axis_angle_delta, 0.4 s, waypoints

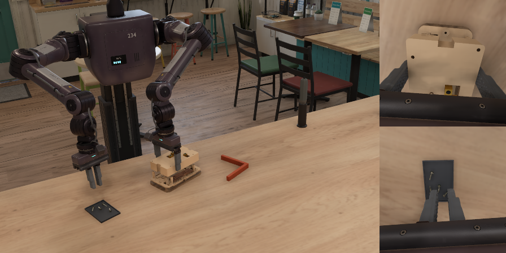R 585 -284 884, 10 3 -99, 35 -94 1, 15. L 510 8 845, 0 1 -100, -94 -35 0, 98. Base. Camera 1919 -507 1662, -84 36 -41, 42 91 -5

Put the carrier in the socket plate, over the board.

right position: 0.0 0.0 0.0; rotation: -0.47 0.86 -0.21 0.1
left position: -0.1 0.1 -0.2; rotation: 0.79 0.60 0.15 0.2; gripper: 8.6
base: 0.0 0.0 0.0
